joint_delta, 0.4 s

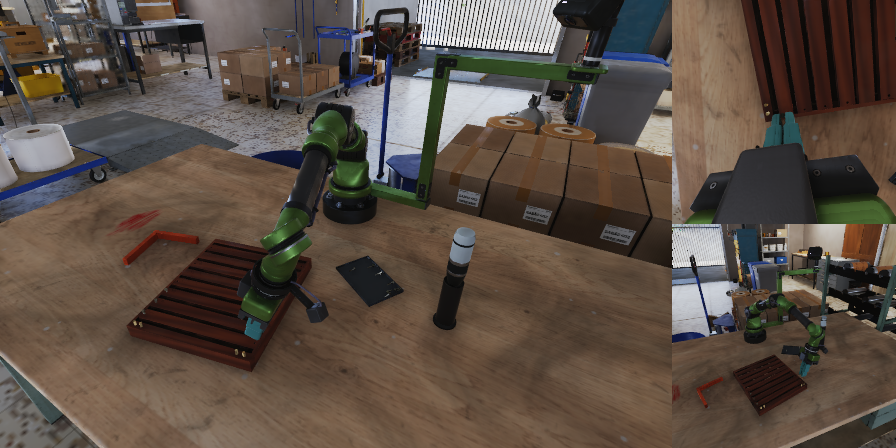R joints -21 57 -4 53 -42 86 75, 562 115 77, 8 -33 -94, -97 -23 0, 6. Camera 871 459 586, -72 -42 -54, -51 86 1

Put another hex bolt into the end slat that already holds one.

R508509521515489475527494
